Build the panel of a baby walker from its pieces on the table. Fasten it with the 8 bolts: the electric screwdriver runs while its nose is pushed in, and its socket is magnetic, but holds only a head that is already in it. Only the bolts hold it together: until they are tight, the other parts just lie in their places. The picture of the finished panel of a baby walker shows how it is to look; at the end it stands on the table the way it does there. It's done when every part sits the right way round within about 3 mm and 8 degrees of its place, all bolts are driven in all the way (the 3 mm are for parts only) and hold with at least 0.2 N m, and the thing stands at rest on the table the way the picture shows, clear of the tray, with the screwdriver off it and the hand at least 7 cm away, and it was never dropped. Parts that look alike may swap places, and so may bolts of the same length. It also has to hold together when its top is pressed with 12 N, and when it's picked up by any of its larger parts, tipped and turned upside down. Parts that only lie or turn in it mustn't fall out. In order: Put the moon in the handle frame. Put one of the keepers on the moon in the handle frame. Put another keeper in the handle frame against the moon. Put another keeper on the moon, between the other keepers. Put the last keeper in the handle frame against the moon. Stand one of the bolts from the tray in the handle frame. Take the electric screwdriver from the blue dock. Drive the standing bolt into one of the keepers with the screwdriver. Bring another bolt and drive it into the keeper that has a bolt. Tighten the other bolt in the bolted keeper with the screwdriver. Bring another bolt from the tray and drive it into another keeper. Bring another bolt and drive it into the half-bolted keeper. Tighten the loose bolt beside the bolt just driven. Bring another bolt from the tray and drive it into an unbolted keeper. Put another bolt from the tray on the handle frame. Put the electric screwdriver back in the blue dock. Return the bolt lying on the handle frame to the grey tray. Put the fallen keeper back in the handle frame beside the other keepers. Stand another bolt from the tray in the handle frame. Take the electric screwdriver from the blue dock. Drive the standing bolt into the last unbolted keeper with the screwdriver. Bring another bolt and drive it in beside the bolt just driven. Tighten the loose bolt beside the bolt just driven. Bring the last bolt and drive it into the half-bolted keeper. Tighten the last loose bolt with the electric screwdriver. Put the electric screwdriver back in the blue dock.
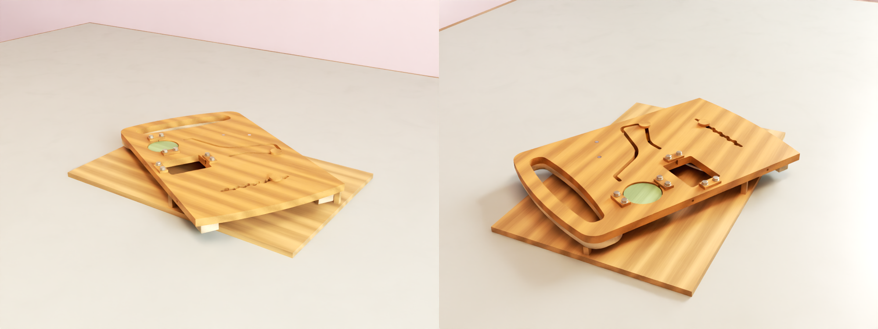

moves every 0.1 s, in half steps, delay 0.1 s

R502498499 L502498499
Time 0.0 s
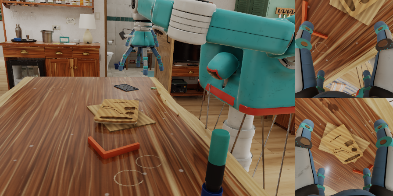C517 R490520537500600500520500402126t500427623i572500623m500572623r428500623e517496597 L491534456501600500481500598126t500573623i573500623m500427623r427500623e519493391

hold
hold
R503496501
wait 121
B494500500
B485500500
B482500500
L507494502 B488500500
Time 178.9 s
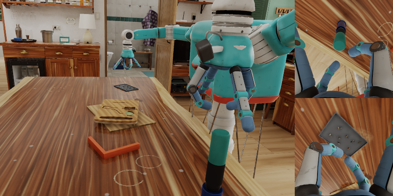C517 R466568626500600500559500419008t500489611i596500608m500511611r404500609e536506642 L527530347500600500401500490026t500520611i596500609m500480611r408500612e598472362

hold
hold
hold
hold
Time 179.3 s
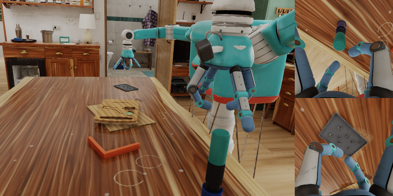C517 R466568626500600500559500419008t500489611i596500608m500511611r404500609e536506642 L527530347500600500401500490026t500520611i596500609m500480611r408500612e598472362

hold
hold
hold
hold
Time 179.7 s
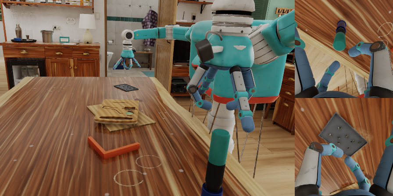C517 R466568626500600500559500419008t500489611i596500608m500511611r404500609e536506642 L527530347500600500401500490026t500520611i596500609m500480611r408500612e598472362

hold
hold
hold
hold
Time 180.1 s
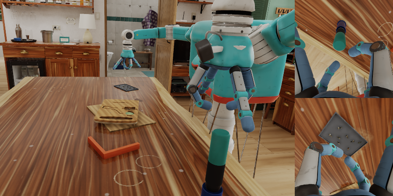C517 R466568626500600500558500419008t500489611i596500608m500511611r404500609e536506642 L527530347500600500401500490026t500520611i596500609m500480611r408500612e598472362

hold
hold
hold
hold
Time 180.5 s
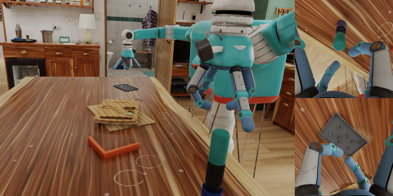C517 R466568626500600500558500419008t500489611i596500608m500511611r404500609e536506642 L527530347500600500401500490026t500520611i596500609m500480611r408500612e598472362

hold
hold
hold
hold
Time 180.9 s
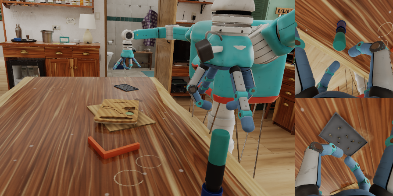C517 R466568626500600500558500419008t500489611i596500608m500511611r404500609e536506642 L527530347500600500401500490026t500520611i596500609m500480611r408500612e598472362

hold
hold
hold
hold
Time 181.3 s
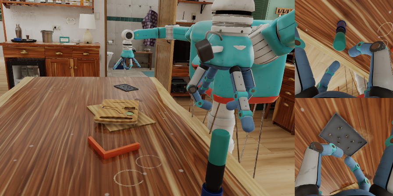C517 R466568626500600500558500419008t500489611i596500608m500511611r404500609e536506642 L527530347500600500401500490026t500520611i596500609m500480611r408500612e598472362

hold
hold
hold
hold
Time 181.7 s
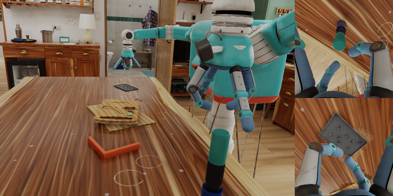C517 R466568626500600500558500419008t500489611i596500608m500511611r404500609e536506642 L527530347500600500401500490026t500520611i596500609m500480611r408500612e598472362

hold
hold
hold
hold
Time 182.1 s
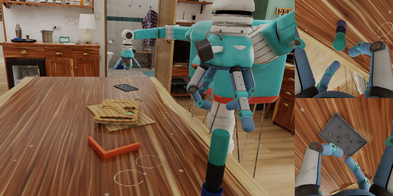C517 R466568626500600500558500419008t500489611i596500608m500511611r404500609e536506642 L527530347500600500401500490026t500520611i596500609m500480611r408500612e598472362

hold
hold
hold
hold
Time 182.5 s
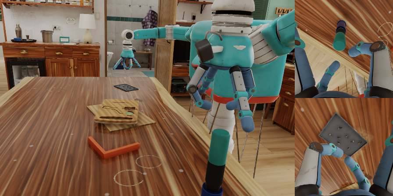C517 R466568627500600500558500419008t500489611i596500608m500511611r404500609e536506642 L527530347500600500401500490026t500520611i596500609m500480611r408500612e598472362

R500498500
R497504499500488500500
R494514496501474502500
R490526495499458504500
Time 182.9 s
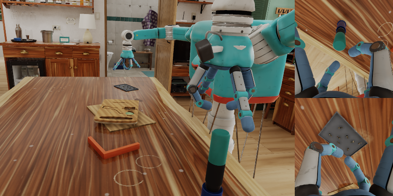C517 R465569626500600500564500423008t500489611i596500608m500511611r404500609e536507642 L527530347500600500401500490026t500520611i596500609m500480611r408500612e598472362

R485534494499442504500
R483540493501434504500
R481540494502434506500
R483540493502434506500
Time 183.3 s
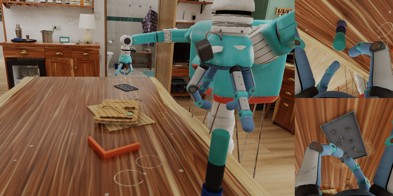C517 R462577625497600499590502457008t500489611i596500608m500511611r404500609e534512641 L527530347500600500401500490026t500520611i596500609m500480611r408500612e598472362

R485538492502434506500
R485534494504438505500
R488532496503446503500
R490522495501460504500
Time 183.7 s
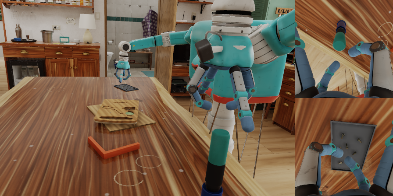C517 R458586623494600499600506504008t500489611i596500608m500511611r404500609e531517639 L527530347500600500401500490026t500520611i596500609m500480611r408500612e598472362

R494512496501476504500
R499504498501488502500
hold
R500498500
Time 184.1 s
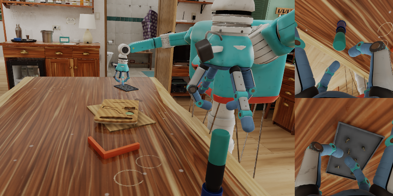C517 R457589623493600498598507520008t500489611i596500608m500511611r404500609e530520638 L527530347500600500401500490026t500520611i596500609m500480611r408500612e598472362

hold
hold
hold
hold
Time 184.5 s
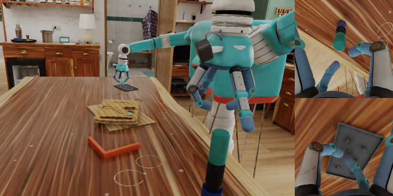C517 R457589623493600498598507520008t500489611i596500608m500511611r404500609e530520638 L527530347500600500401500490026t500520611i596500609m500480611r408500612e598472362

hold
hold
hold
hold
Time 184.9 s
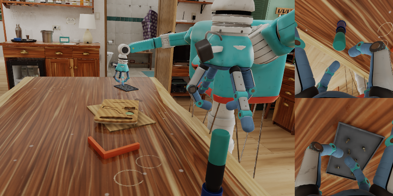C517 R457589623493600498598507520008t500489611i596500608m500511611r404500609e530520638 L527530347500600500401500490026t500520611i596500609m500480611r408500612e598472362

hold
hold
hold
hold
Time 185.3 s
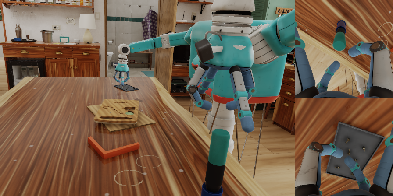C517 R457589623493600498598507520008t500489611i596500608m500511611r404500609e530520638 L527530347500600500401500490026t500520611i596500609m500480611r408500612e598472362

hold
hold
hold
hold
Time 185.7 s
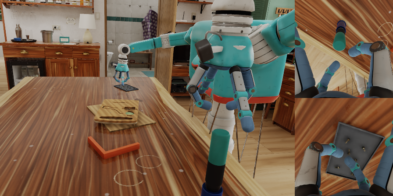C517 R457589623493600498598507520008t500489611i596500608m500511611r404500609e530520638 L527530347500600500401500490026t500520611i596500609m500480611r408500612e598472362

hold
hold
hold
hold
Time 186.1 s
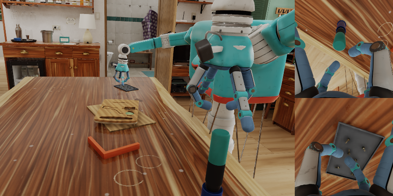C517 R457589623493600498598507520008t500489611i596500608m500511611r404500609e530520638 L527530347500600500401500490026t500520611i596500609m500480611r408500612e598472362

hold
hold
hold
hold
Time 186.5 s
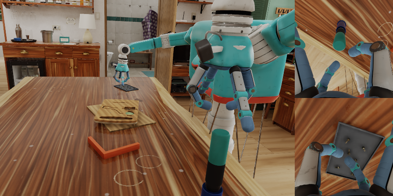C517 R457589623493600498598507520008t500489611i596500608m500511611r404500609e530520638 L527530347500600500401500490026t500520611i596500609m500480611r408500612e598472362

hold
hold
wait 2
R501498502t500501500m500499501
R497504505500496500500
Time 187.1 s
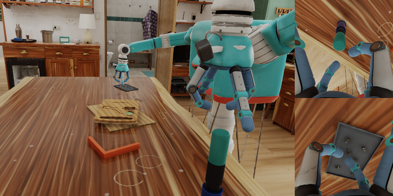C517 R457589623493600498598507520008t500489611i596500608m500511611r404500609e530520638 L527530347500600500401500490026t500520611i596500609m500480611r408500612e598472362

R492514509500492500500t500501499m500499499
R490522516500490500500t500501500m500499500
R491526518500492500500t500501500m500499500
R495522510
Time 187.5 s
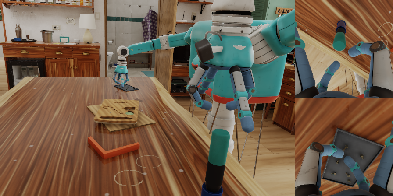C517 R455594625493600498596507526006t500490611i596500608m500510611r404500609e529522636 L527530347500600500401500490026t500520611i596500609m500480611r408500612e598472362

R499514503501498502500
R501508497
R501504497
R502502499
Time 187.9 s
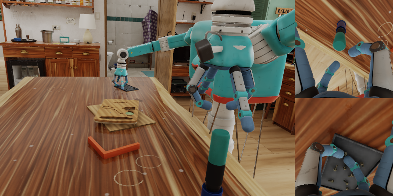C517 R455597626493600498596508527005t500491611i596500608m500509611r404500609e528524635 L527530347500600500401500490026t500520611i596500609m500480611r408500612e598472362

R500502500
R500502500 L501496502
hold
hold
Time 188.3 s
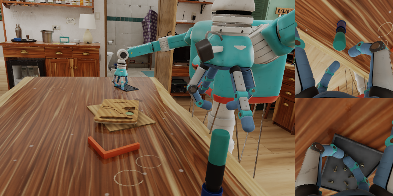C517 R455598626493600498596508527004t500491611i596500608m500508610r404500609e528525635 L527530347500600501401500490026t500520611i596500609m500480611r408500612e598472362

Rm500502502
hold
Rt500501500
Rt500505500m500497501
hold
Rt500505500m500496501
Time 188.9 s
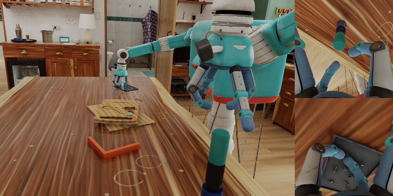C517 R455598626493600498596508527000t500494611i596500608m500507610r404500609e528525635 L527530347500600501401500490026t500520611i596500609m500480611r408500612e598472362

Rt500500499m500499500
Rt500502498i496500503m500496497r503500502
Rt500502497i495500504m500496496r505500504
Rt500504498i495500504m500495497r505500504
